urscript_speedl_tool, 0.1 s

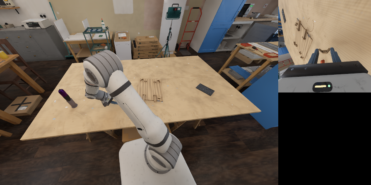R -169 616 462, 63 73 25, -59 66 -46, 40. Base. Head -14 48. Camera 675, 0 74 67, 100 0 0

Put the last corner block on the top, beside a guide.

speedl(in_tool([0.029, -0.105, 0.096, 0.04, -0.16, -1.21]), a=5)
rq_move(172)
set_base([0.000, 0.000, 0.00])
set_head([0.00, 0.00])
